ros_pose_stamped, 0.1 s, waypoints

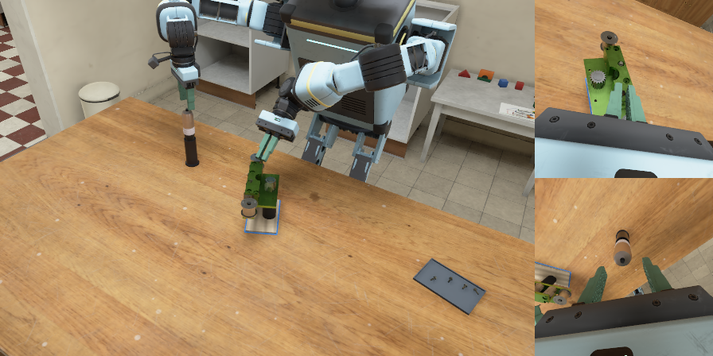R 442 -339 234, -1 -1 -100, -49 -87 1, 59. L 490 -31 176, 80 0 -60, 5 -100 6, 8. Base. Camera 1325 487 861, -68 -41 -61, -53 85 3
right_pose: {position: {x: 0.4418, y: -0.3393, z: 0.2343}, orientation: {x: 0.967, y: -0.254, z: -0.003, w: 0.005}}
right_gripper: {position: 0.0594}
left_pose: {position: {x: 0.4895, y: -0.0314, z: 0.1757}, orientation: {x: 0.894, y: 0.036, z: 0.447, w: 0.017}}
left_gripper: {position: 0.0083}
base: {forward: 0.0000, left: 0.0000, turn_left: 0.000}

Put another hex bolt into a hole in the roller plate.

right_pose: {position: {x: 0.4425, y: -0.3387, z: 0.2379}, orientation: {x: 0.967, y: -0.254, z: 0.000, w: 0.003}}
left_pose: {position: {x: 0.4911, y: -0.0432, z: 0.1755}, orientation: {x: 0.890, y: 0.020, z: 0.455, w: 0.010}}
left_gripper: {position: 0.0000}
base: {forward: 0.0000, left: 0.0005, turn_left: 0.000}
